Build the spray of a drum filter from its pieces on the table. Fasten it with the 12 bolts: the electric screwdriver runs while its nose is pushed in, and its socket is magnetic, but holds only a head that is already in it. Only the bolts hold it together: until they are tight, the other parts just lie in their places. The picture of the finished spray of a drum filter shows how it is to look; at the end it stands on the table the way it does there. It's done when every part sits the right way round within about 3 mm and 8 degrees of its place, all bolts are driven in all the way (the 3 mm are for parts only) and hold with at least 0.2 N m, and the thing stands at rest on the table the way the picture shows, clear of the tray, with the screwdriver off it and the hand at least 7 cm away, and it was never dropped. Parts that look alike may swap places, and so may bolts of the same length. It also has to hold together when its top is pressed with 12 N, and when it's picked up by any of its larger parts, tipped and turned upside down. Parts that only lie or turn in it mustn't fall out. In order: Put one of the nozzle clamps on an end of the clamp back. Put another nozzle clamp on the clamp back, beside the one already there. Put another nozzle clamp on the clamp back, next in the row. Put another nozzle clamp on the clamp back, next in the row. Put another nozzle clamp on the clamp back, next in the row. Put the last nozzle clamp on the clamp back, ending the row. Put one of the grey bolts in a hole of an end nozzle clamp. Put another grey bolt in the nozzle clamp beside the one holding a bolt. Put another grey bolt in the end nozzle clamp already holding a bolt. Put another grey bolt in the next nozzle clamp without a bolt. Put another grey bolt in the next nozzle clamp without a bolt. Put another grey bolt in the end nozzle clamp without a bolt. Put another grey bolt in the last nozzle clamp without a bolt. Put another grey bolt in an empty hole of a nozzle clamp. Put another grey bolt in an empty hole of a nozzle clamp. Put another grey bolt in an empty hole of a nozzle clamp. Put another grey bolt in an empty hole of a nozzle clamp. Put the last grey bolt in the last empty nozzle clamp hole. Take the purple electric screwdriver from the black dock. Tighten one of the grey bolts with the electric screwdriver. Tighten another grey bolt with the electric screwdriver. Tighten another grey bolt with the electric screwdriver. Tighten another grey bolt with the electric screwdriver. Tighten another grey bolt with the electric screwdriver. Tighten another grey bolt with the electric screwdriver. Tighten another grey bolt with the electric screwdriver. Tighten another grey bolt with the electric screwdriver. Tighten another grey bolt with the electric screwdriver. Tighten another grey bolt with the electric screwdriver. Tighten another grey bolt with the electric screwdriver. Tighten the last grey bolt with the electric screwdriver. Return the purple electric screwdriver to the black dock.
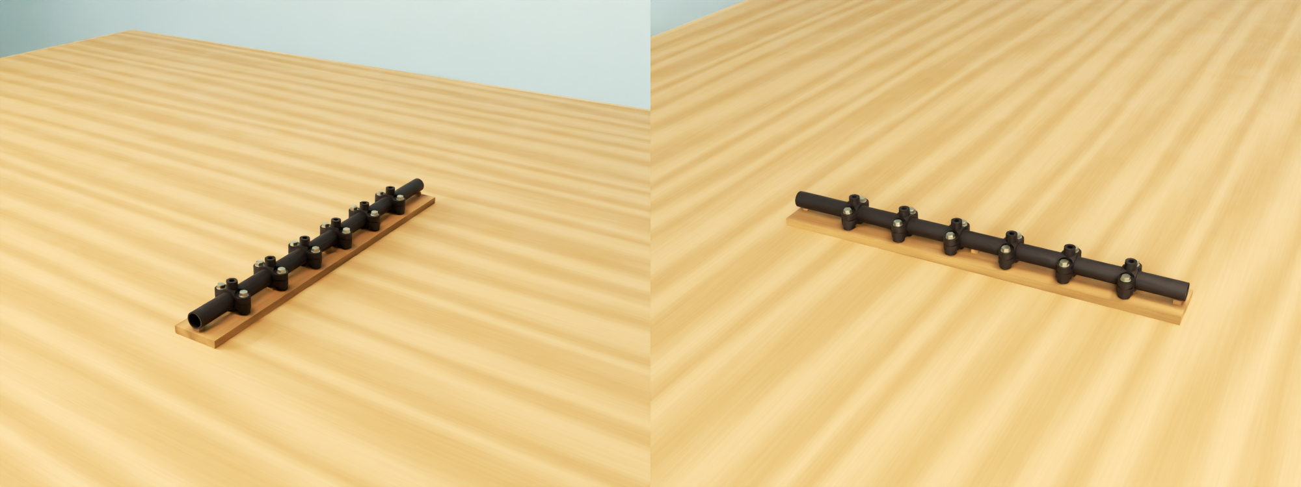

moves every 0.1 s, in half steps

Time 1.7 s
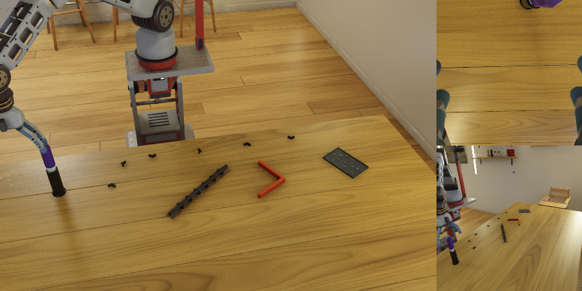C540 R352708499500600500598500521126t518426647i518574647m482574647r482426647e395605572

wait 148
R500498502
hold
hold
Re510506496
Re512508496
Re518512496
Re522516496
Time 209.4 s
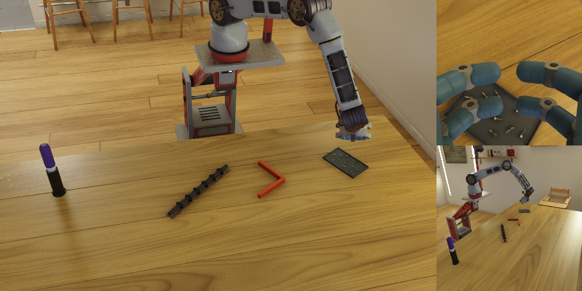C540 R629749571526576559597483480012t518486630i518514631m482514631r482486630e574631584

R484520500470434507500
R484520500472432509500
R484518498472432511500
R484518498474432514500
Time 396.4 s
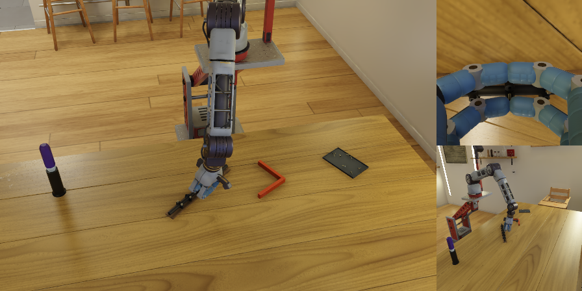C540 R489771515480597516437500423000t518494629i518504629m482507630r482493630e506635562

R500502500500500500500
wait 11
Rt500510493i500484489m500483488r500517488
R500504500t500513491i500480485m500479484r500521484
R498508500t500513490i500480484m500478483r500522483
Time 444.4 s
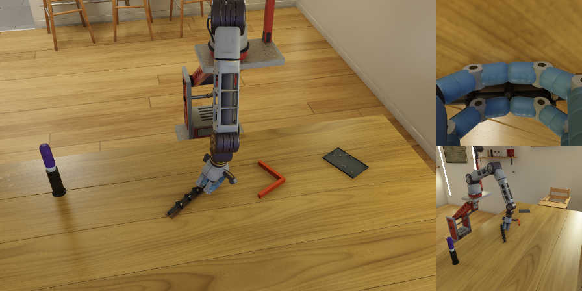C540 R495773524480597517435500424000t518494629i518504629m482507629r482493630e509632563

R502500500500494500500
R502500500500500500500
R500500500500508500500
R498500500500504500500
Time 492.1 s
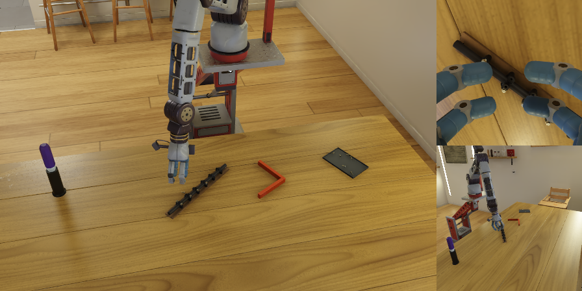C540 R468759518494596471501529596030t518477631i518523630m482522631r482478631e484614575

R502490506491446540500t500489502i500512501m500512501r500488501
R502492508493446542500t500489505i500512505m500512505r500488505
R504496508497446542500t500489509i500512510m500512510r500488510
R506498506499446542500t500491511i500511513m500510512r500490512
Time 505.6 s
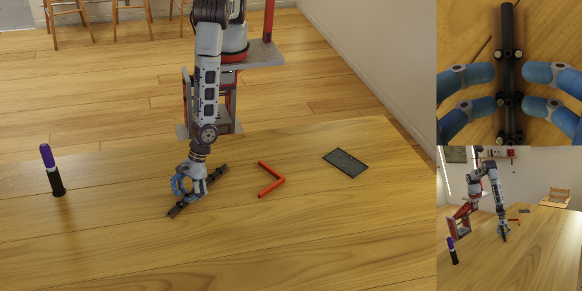C540 R473772509473590465422501563021t518481631i518519630m482519630r482480631e497628566

Rr500503499
hold
R498498498
Rr500503499
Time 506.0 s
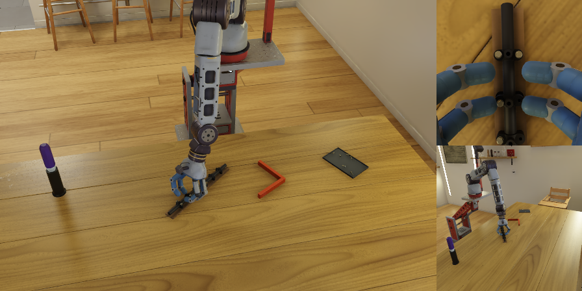C540 R473772509473590465422501563021t518481631i518519630m482519630r482480631e497628566

R498500498
Rm500497499
Rr500504498
hold
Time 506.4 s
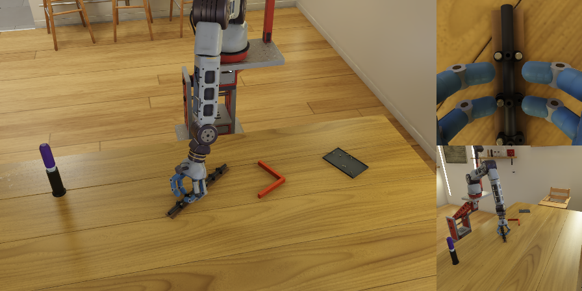C540 R473772509473590465422501563021t518481631i518519630m482519631r482480631e497628566

hold
hold
hold
Rr500504498
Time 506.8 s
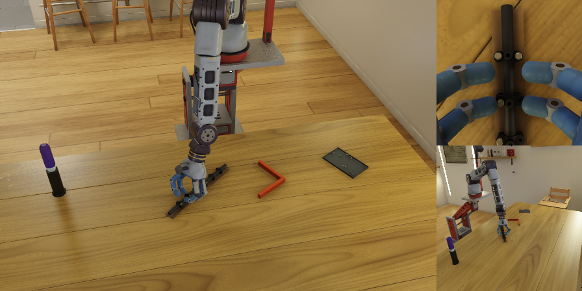C540 R473772509473590465422501563021t518481631i518519630m482520631r482480631e497628566

Rm500496499
hold
hold
Rr500505498
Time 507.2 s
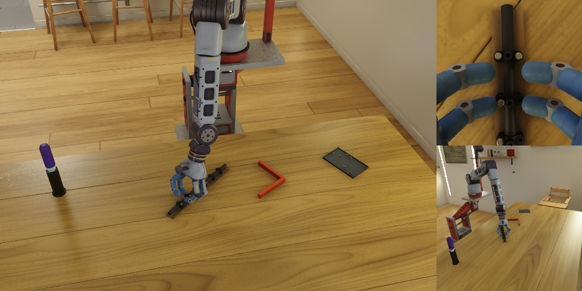C540 R473772509473590465422501563021t518481631i518519630m482520631r482480631e497628566

Rm500496498
hold
hold
hold
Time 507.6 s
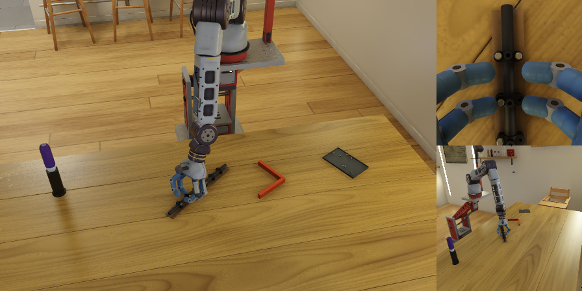C540 R473772509473590465422501563021t518481631i518519630m482520631r482480631e497628566

hold
hold
hold
R498500498m500495497
hold
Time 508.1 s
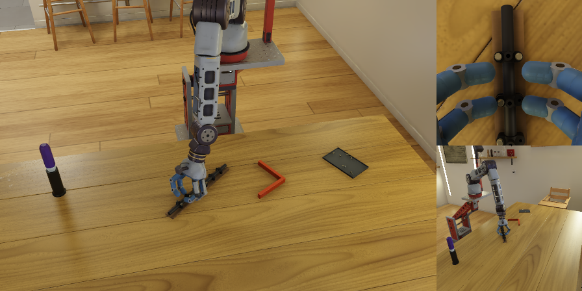C540 R473772508473590465422501563021t518481631i518519630m482520631r482480631e497628566

R498500498
Rr500506497
hold
hold
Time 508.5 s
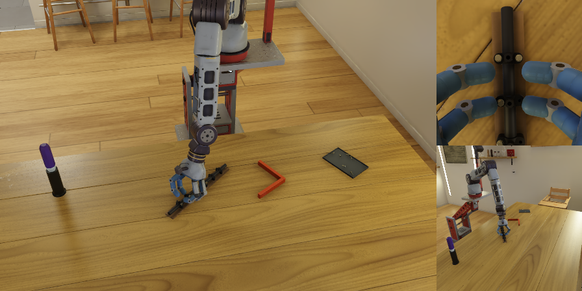C540 R473772508473590465422501563021t518481631i518519630m482520631r482480631e496628566

hold
hold
hold
hold
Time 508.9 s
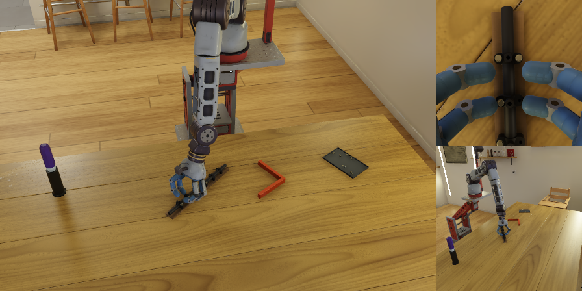C540 R473772508473590465422501563021t518481631i518519630m482520631r482480631e496628566

Rm500494497
hold
Rr500507497
hold
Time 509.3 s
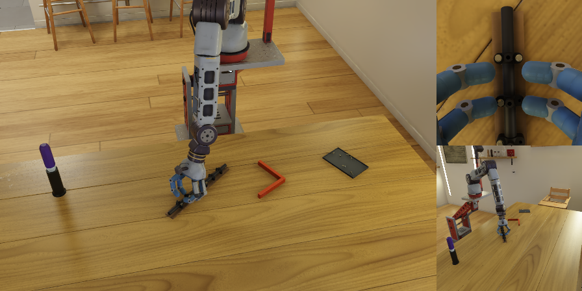C540 R473772508473590465422501563021t518481631i518519630m482520631r482480631e496628566

hold
hold
hold
hold
hold
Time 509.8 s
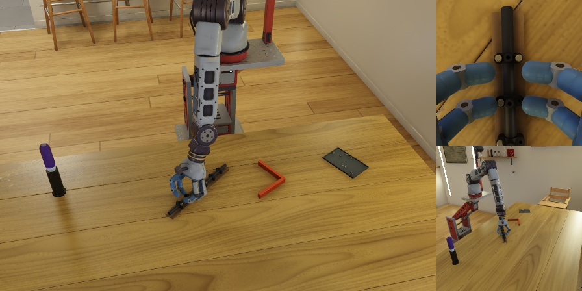C540 R473772508473590465422501563021t518481631i518519630m482520631r482480631e496628566

Rm500493497
hold
Rt500498500i500502500m500495497r500506497
hold
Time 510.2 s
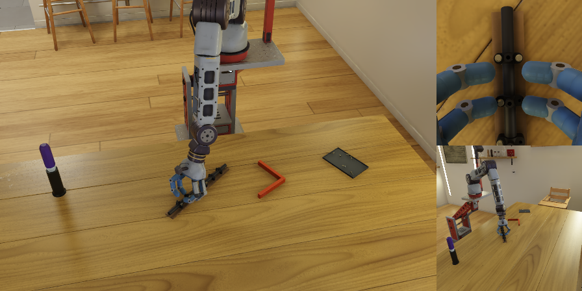C540 R473772508473590465422501563022t518481631i518519630m482520631r482480631e496628566

hold
Rt500498500i500502500m500497498r500503497
Rm500498498
Rr500502498
